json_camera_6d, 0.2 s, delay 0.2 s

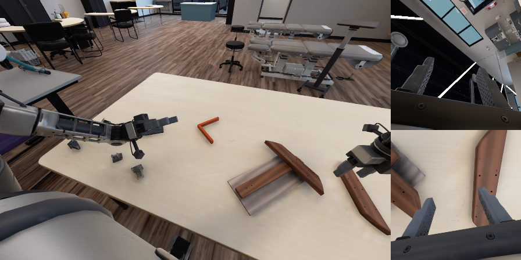R 518 145 466, 0 71 71, 100 2 -1, 68. L -82 -30 444, 94 -24 -24, 21 -14 97, 67. Base. Head 25 45. Camera 512, 0 -71 -71
{"right": {"position": [0.518, 0.145, 0.466], "rotation": [0.025, -0.707, 0.707, 1.000, 0.020, -0.015], "gripper": 0.068}, "left": {"position": [-0.082, -0.030, 0.444], "rotation": [0.267, 0.960, 0.080, 0.212, -0.139, 0.967], "gripper": 0.067}, "base": [0.000, 0.000, 0.000], "head": [0.435, 0.787]}

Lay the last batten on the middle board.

{"right": {"position": [0.571, 0.177, 0.462], "rotation": [0.212, -0.692, 0.690, 0.977, 0.150, -0.150], "gripper": 0.068}, "left": {"position": [-0.082, -0.031, 0.443], "rotation": [0.268, 0.960, 0.080, 0.212, -0.140, 0.967], "gripper": 0.067}, "base": [0.000, 0.000, 0.000], "head": [0.434, 0.787]}
